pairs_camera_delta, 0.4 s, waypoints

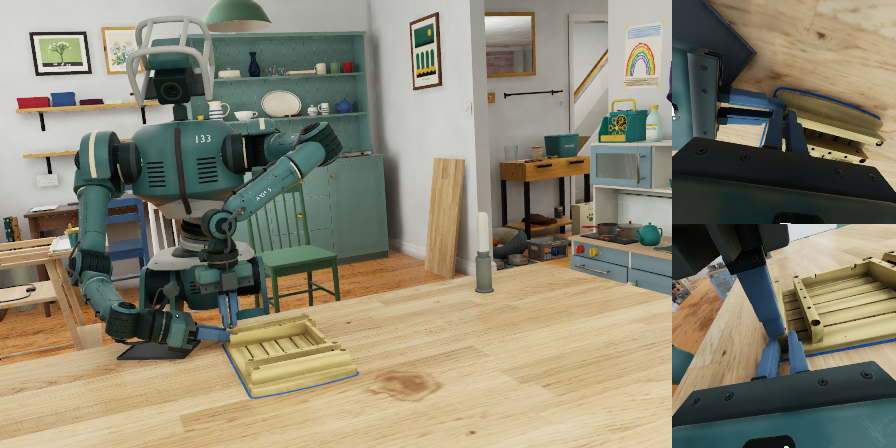R -234 234 1266, 91 19 36, 34 12 -93, 13. L -226 206 1270, 8 98 16, 91 -14 40, 6. Base. Camera 447, -8 -98 -16

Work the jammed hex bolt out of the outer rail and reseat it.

R: position x=-1 y=+9 z=+2 rotation rx=-0.3 ry=-0.2 rz=+1.2 grip=-13 | L: position x=+0 y=-3 z=-1 rotation rx=+0.2 ry=+0.1 rz=+0.1 grip=-6 | base forward=+0 left=+0 turn_left=+0.0
